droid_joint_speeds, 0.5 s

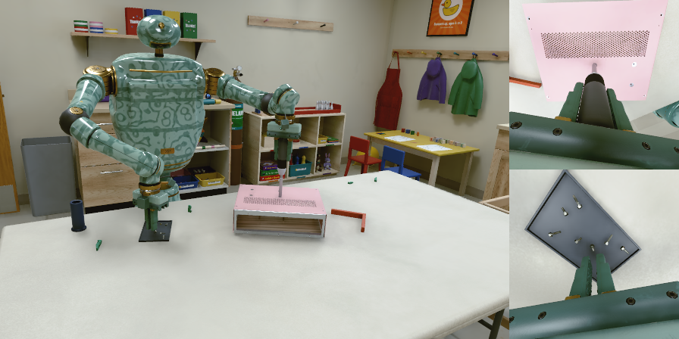R joints 76 26 -99 73 -126 80 -97, 522 -162 34, 1 0 -100, 81 59 1, 9. L joints 78 34 -57 68 114 -131 30, 591 291 248, 1 0 -100, -71 -71 -1, 33. Torso joints 346. Base. Camera 1681 -419 600, -84 46 -30, 47 88 4

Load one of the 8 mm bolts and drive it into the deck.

[0.00, 0.00, 0.00, 0.00, 0.00, 0.00, 0.00, 0.91, -0.01, 0.00, 0.00, -0.01, -0.02, 0.01, -0.02, 1.00, 0.000, 0.000, 0.000, 0.000]
